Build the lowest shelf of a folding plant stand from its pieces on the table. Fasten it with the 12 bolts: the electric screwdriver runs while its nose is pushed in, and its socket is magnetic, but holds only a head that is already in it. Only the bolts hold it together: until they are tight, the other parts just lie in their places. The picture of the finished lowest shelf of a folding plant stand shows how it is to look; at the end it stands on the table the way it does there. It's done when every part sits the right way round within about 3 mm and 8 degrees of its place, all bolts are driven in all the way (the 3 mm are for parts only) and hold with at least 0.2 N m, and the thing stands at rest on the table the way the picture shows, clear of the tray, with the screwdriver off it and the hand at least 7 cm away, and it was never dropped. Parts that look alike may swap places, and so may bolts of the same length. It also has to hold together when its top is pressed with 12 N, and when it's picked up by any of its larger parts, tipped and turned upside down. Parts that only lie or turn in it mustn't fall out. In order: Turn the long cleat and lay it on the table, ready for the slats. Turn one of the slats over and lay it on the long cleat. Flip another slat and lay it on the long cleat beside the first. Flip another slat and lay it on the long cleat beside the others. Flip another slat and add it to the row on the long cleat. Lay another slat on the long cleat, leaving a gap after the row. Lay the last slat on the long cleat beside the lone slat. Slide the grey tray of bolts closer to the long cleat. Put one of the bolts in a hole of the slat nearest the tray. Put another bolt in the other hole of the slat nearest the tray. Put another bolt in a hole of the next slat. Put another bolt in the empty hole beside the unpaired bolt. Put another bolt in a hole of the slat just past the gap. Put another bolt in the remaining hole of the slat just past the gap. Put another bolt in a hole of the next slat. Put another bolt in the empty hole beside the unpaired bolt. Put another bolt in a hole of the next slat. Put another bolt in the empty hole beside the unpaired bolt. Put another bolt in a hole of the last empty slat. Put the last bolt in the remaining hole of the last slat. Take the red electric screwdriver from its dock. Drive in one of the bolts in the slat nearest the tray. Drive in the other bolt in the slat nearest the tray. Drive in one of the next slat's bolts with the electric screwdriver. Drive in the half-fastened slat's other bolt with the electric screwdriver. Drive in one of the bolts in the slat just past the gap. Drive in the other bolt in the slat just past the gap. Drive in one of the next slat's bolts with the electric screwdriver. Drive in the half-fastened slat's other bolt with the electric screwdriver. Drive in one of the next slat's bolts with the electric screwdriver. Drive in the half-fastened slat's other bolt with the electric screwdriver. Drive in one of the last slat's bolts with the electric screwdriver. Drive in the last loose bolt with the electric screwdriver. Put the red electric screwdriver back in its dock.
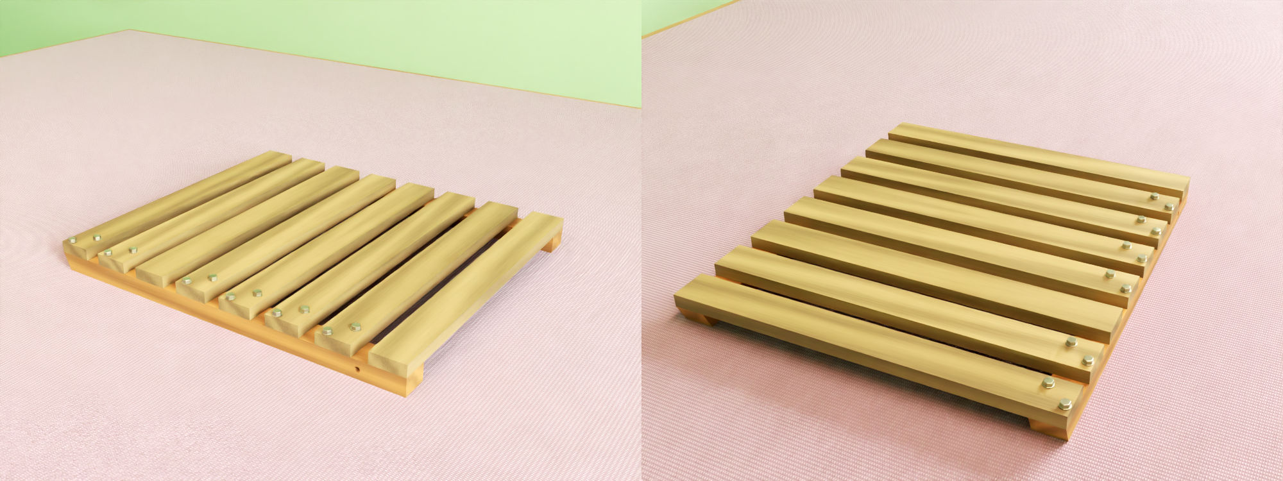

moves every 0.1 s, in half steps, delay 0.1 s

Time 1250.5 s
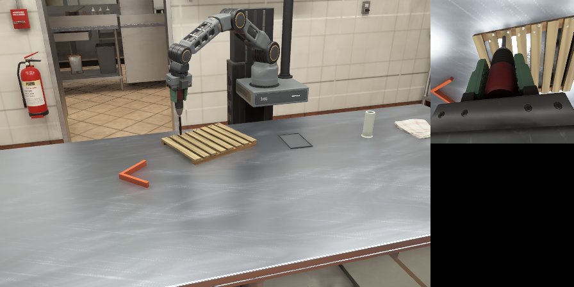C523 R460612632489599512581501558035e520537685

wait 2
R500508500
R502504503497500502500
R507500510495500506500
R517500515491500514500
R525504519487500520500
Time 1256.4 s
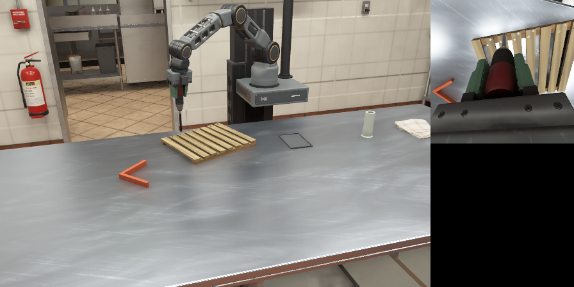C523 R460609637489599512581502558035e521533688

R500514500
R500514500
hold
R500510500
hold
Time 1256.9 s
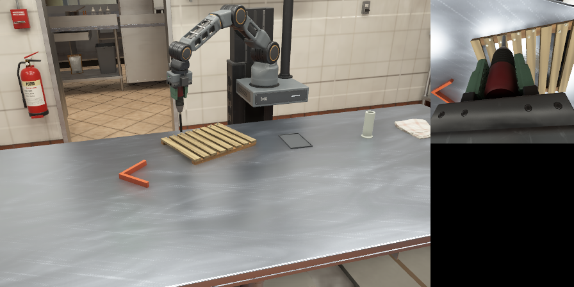C523 R460610636490599512581501558035e521533688

R497510500
hold
hold
R500510500
hold
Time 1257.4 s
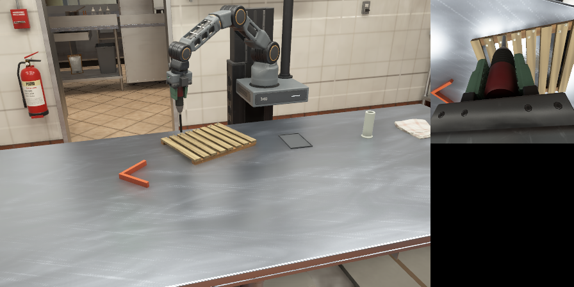C523 R460611636490599513581501558035e521534687

R500510500
hold
R500510500
hold
hold
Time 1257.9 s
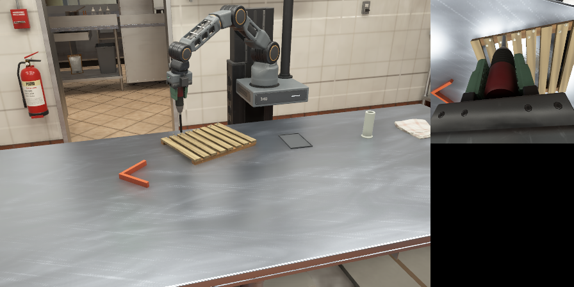C523 R460611636490599512581501558035e521534687

R500510500
hold
hold
hold
hold
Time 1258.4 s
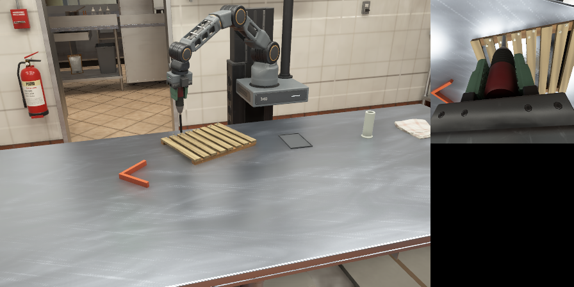C523 R460611636489599512581501558035e521534687

hold
R500510500
hold
R500512500
hold
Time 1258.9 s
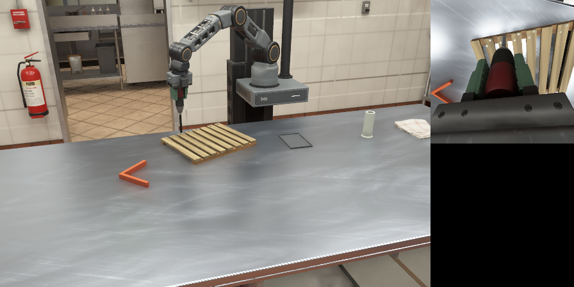C523 R460611636489599512581502558035e521533687

hold
hold
hold
hold
hold
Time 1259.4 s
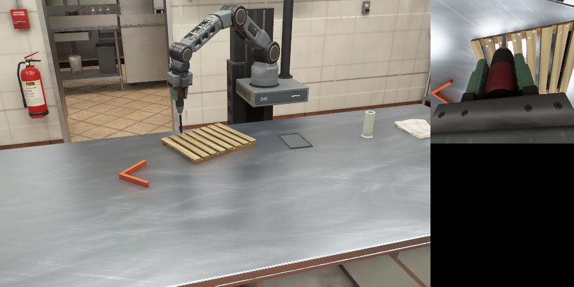C523 R460611636489599513581502558035e521534687

hold
hold
hold
R500510500
hold
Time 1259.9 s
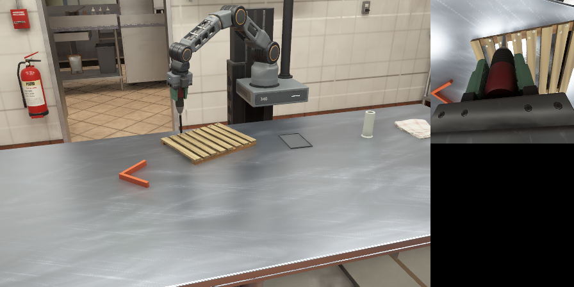C523 R460612636489599512581501558035e521534687

hold
hold
hold
hold
hold
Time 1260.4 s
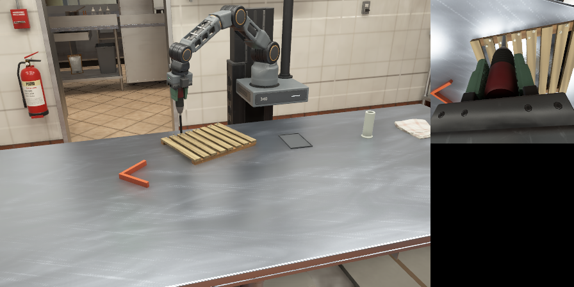C523 R460612636489599512581502558035e521534687

hold
hold
hold
hold
hold
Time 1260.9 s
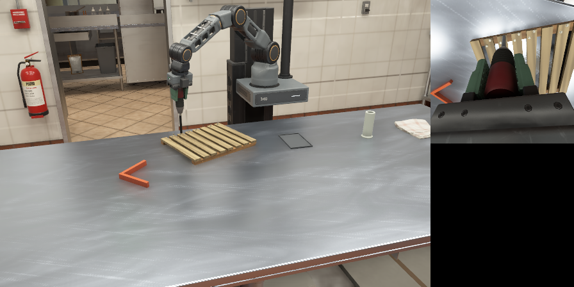C523 R460612636489599513581501558035e521534687

hold
hold
hold
hold
hold
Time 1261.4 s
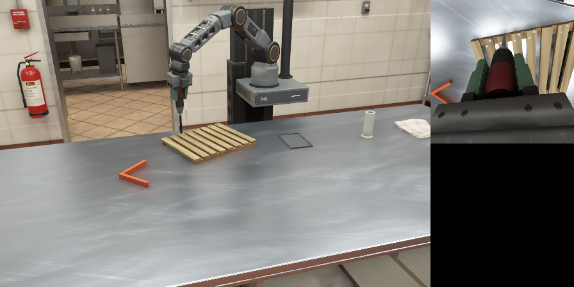C523 R460612636489599512581501558035e521534687

hold
R502506503498500501500
R506500508496500505500
R515500513491500512500
R522504519488500517500
R526506521487500520500
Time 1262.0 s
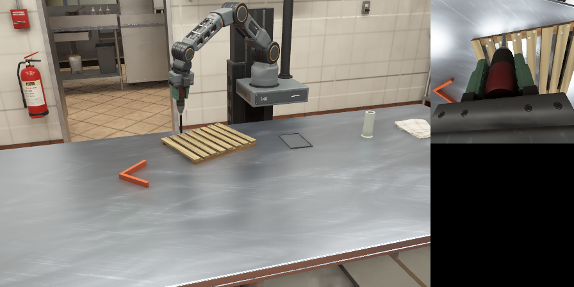C523 R462611638485599509581507558035e523529690

R526508521487500520500
R527508519487500520500
R527508519487500520500
R526510518486500518500
R523508517488500517500
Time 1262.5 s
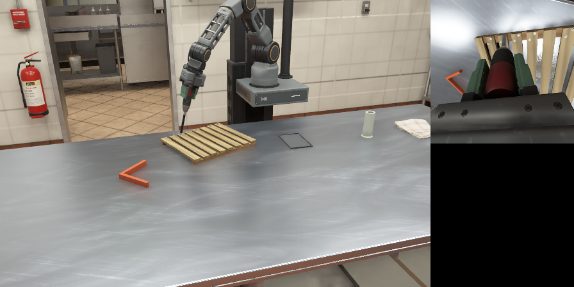C523 R469613643466594496577530556035e533518697

R519504515491500512500
R516498511494500505500
R513496507497500502500
R508494504
R496486498502500499500
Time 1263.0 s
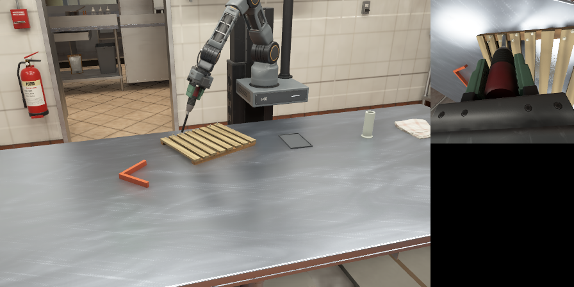C523 R474614646457590488574542553035e538514701

R483474488507500492500
R465470471511500484500
R452474457516500478500
R441480447518500474500
R436484443518500474500
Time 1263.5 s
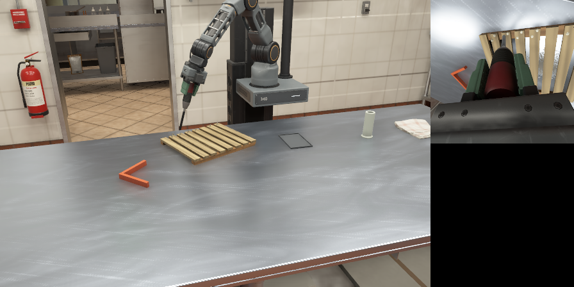C523 R468608641467594496577530556035e533518697

R440488445516500478500
R445492451513500480500
R456496463509500486500
R472498476507500490500
R486496485
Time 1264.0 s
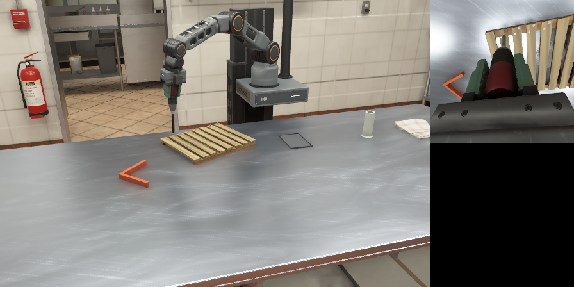C523 R453607628487599510581504558035e517542683

R495496494
hold
R500498500500500500500
R500498500
hold
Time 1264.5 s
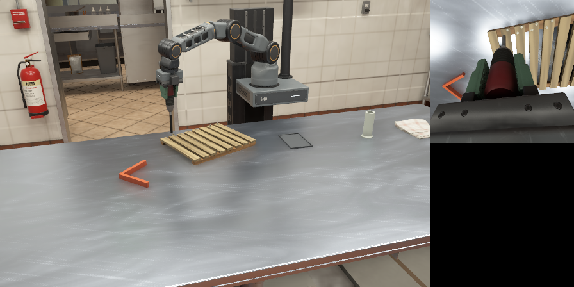C523 R451606626489599512581502559035e515548681

hold
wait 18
R502502499
R500506497
R500508497
R502508499
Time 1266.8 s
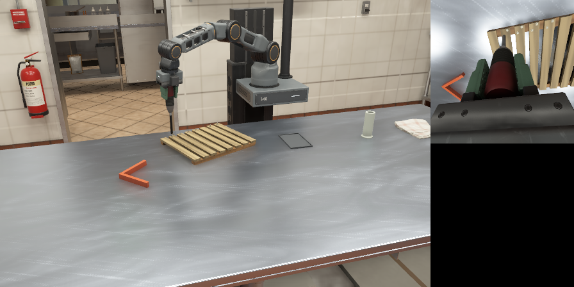C523 R451607626489599512581502559035e515549681

R501508502
R500508500
R500510500
R500512500
R500514500
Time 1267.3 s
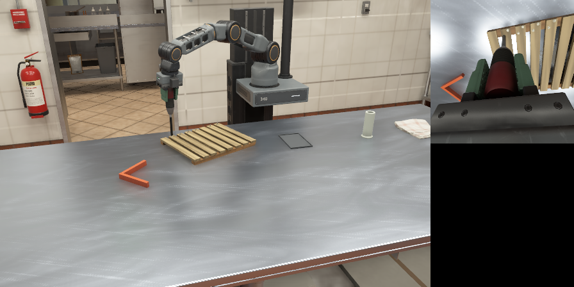C523 R451609626489599512581502559035e515549680

R501516502
R500514500
hold
hold
R499512498
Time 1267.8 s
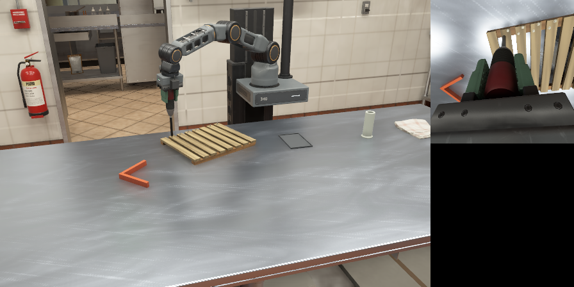C523 R451610626489599512581502559035e514550680

hold
R500510500
hold
R500510500
hold
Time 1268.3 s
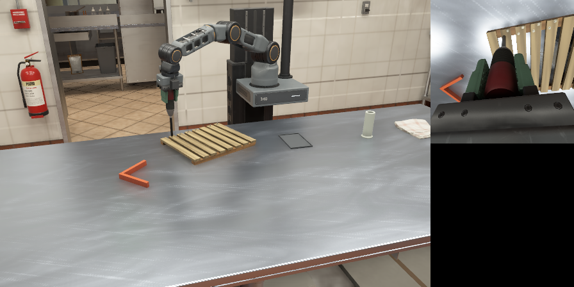C523 R451611626489599512581502559035e514550680

hold
hold
R500512500
hold
hold
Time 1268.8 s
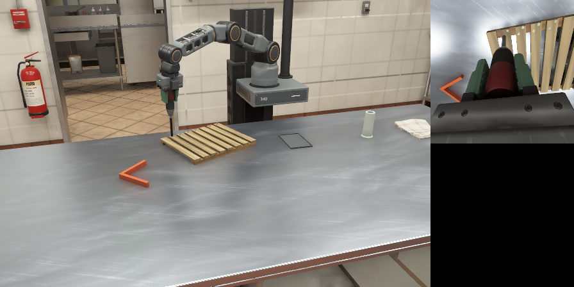C523 R451611626489599512581502559035e514550680

hold
hold
hold
hold
hold
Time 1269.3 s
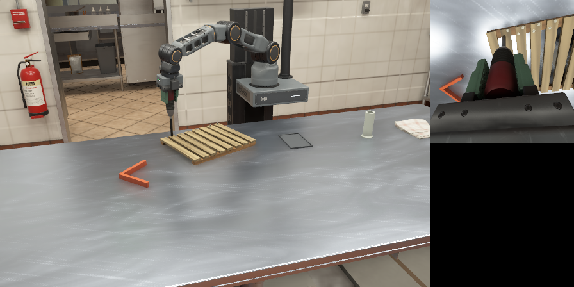C523 R451611626489599512581502559035e514550680

hold
R500510500
hold
R500510500
hold
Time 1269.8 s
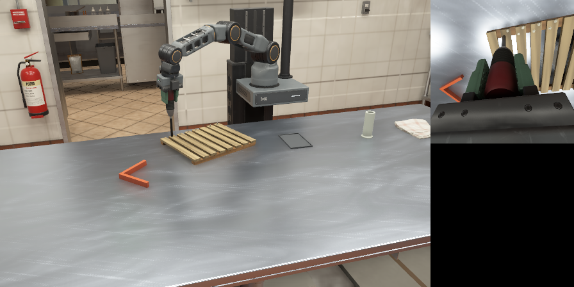C523 R451611626489599512581502559035e514550680

hold
R500510500
hold
R500512500
hold
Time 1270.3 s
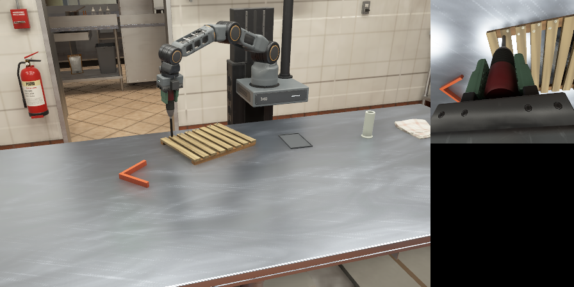C523 R451611626489599512581502559035e514550680

hold
hold
hold
hold
hold
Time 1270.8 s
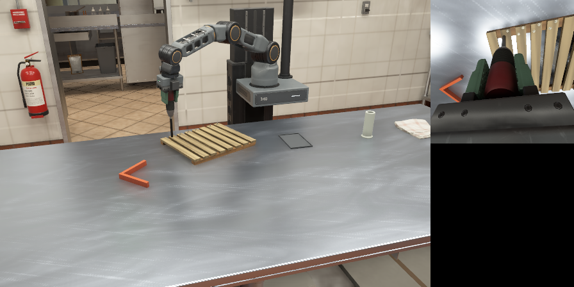C523 R451612626489599512581502559035e514550680

R499512498
hold
hold
hold
hold
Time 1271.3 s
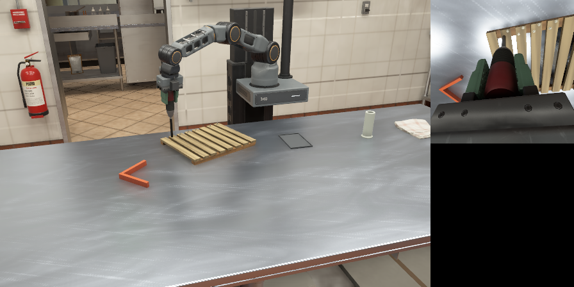C523 R451612625489599512581502559035e514551680

hold
hold
hold
hold
hold
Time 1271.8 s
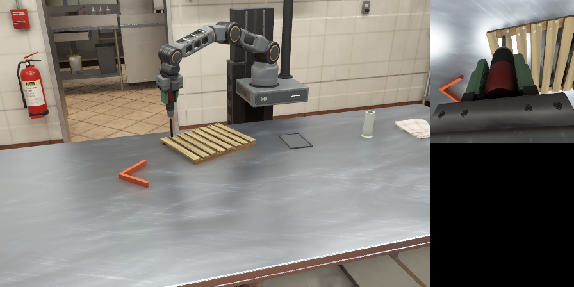C523 R451612625489599512580502559035e514551680

hold
hold
hold
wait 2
R501506504498500501500
R503502508495500504500
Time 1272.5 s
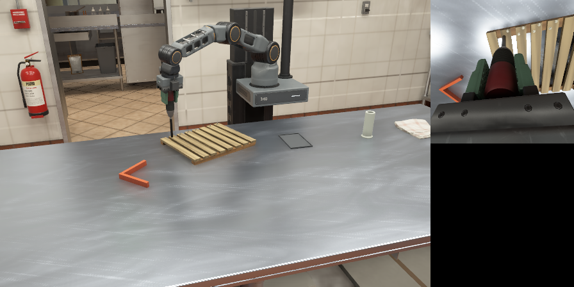C523 R451612625489599512581502559035e514551680

R511500511493500510500
R519504515489500516500
R525504519486500521500
R526506521486500521500
R526508521486500521500
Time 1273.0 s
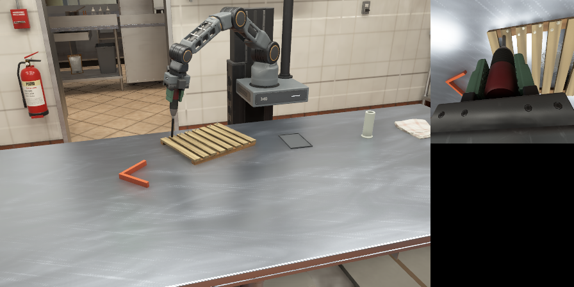C523 R456612629477597502580518558035e521536686

R527510519486500521500
R526510521487500520500
R523510517488500517500
R519504515491500512500
R514500512493500508500
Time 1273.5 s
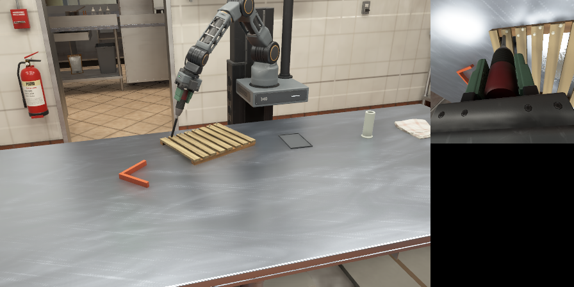C523 R463614634459591489574540554035e530523693

R510496507
R509494506
R500484500502500499500
R488472491505500494500
R472468486512500483500
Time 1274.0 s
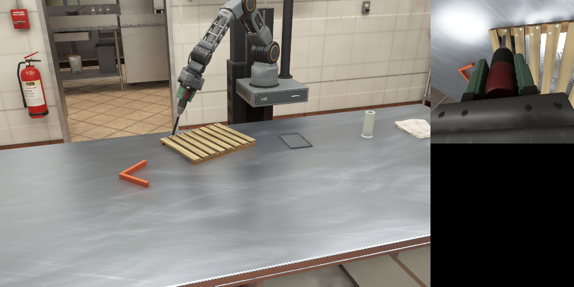C523 R464612636458590489574541554035e532520695

R462472484521500471500
R457478483524500466500
R459486483523500467500
R467494487518500474500
R478496491512500483500
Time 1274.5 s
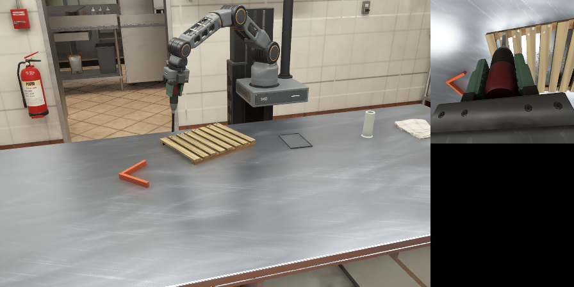C523 R454606631483598508581509559035e521533687

R489496496507500492500
hold
hold
hold
hold
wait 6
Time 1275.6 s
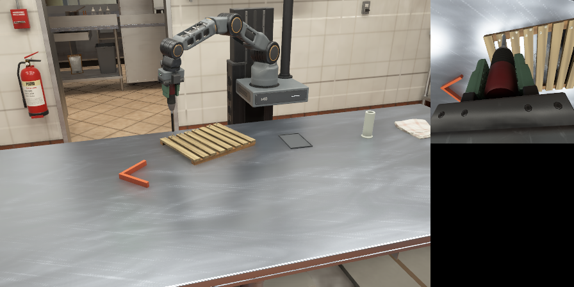C523 R452606631489599512581502559035e516542684

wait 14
R500500500
R496504498
R493508498
R495508496
R499506498
R502508499
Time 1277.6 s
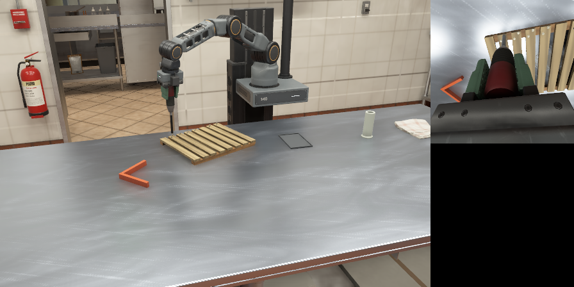C523 R451608630489599512581502559035e516544683

R501510502
R501510502
R500510500
R500514500
R500514500
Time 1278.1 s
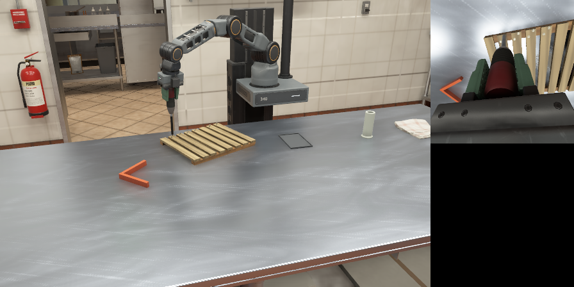C523 R451610630489599512581502559035e515544683

hold
hold
hold
R500512500
hold
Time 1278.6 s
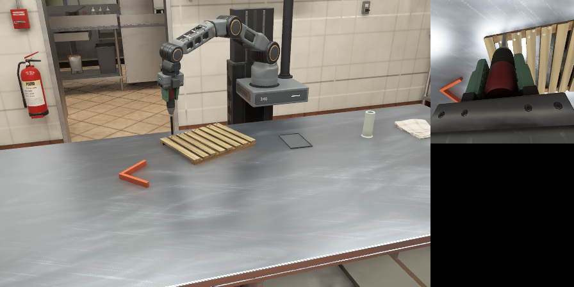C523 R451610630489599512581502559035e515544683

R500510500
hold
R500510500
hold
R499512498
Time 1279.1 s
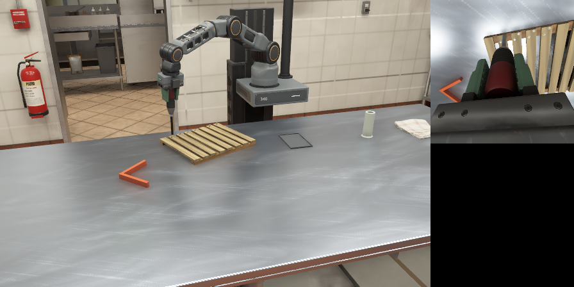C523 R451611630489599512581502559035e515544683

hold
R500512500
hold
hold
hold
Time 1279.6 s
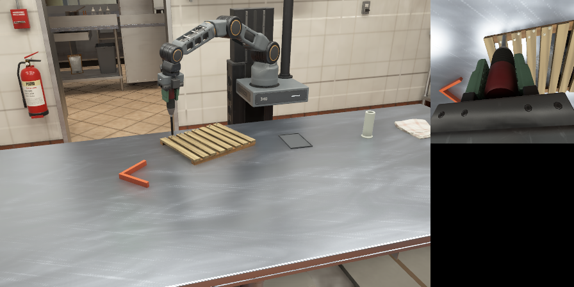C523 R451611630489599512581502559035e515545683

hold
hold
hold
R499512498
hold
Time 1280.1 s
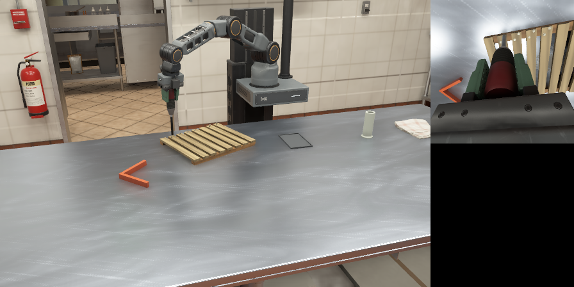C523 R451611630489599512581502559035e515545683

hold
R500512500
hold
hold
hold
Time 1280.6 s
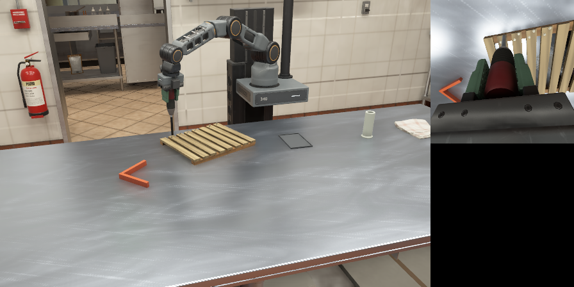C523 R451611630489599512581502559035e515545683

hold
hold
hold
hold
hold
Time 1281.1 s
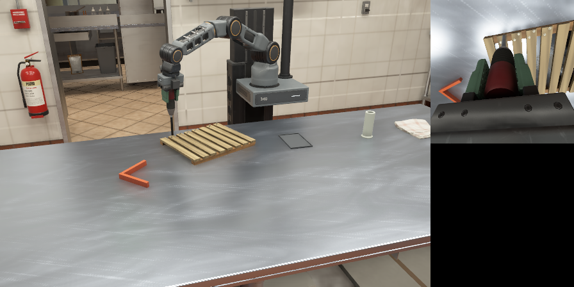C523 R451611630489599512581502559035e515545683

hold
R499512498
hold
hold
hold
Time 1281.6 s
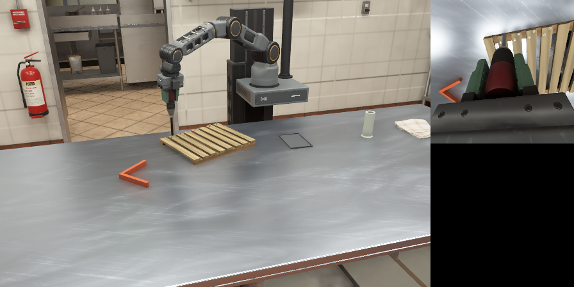C523 R451612630489599512581502559035e515545683

hold
R500512500
hold
hold
hold
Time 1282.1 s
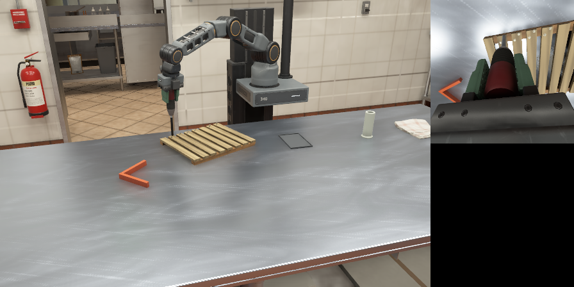C523 R451612630489599512581502559035e515545683

hold
hold
hold
hold
hold
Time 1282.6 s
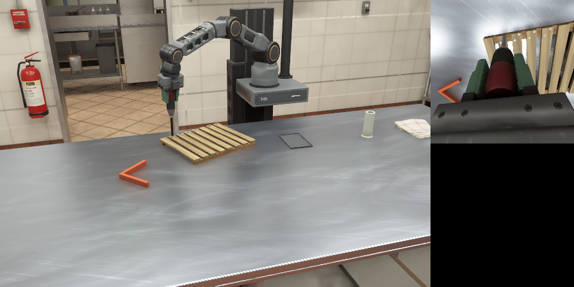C523 R451612630489599512580502559035e515545683

hold
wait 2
R500508500
R502502503498500501500
R506498508495500506500
R515502513490500513500
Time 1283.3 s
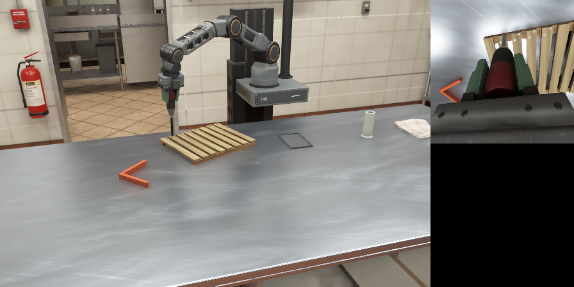C523 R452611630488599511581503559035e516544683

R522504519486500518500
R526506521486500521500
R529508521486500521500
R529508521486500521500
R527508519486500521500
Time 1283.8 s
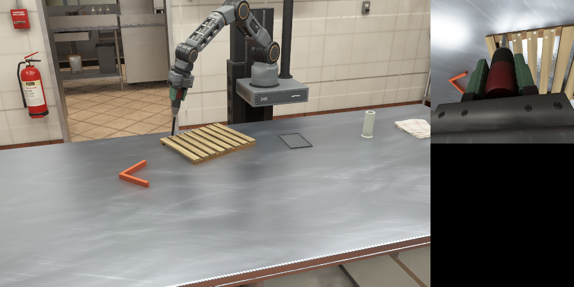C523 R458612635471596498578525557035e524528691

R526508518488500517500
R522506516490500513500
R520502513493500508500
R514498509495500504500
R509494506495500504500
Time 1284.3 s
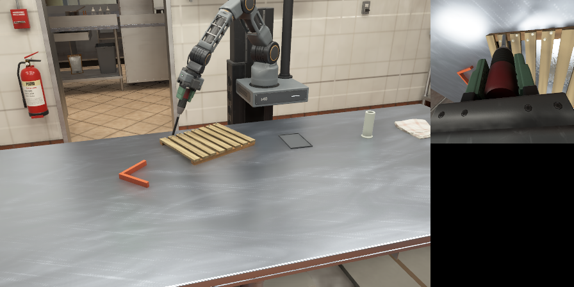C523 R464614639458590489574541554035e531520696

R504488502
R495478496505500496500
R482470486511500489500
R466468476517500477500
R454470467521500469500
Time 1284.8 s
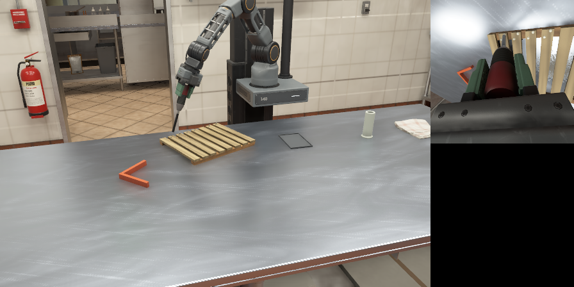C523 R462609638463593493576535555035e532519697

R453480465523500467500
R458488472521500471500
R469494479516500478500
R480498487509500486500
R491498494
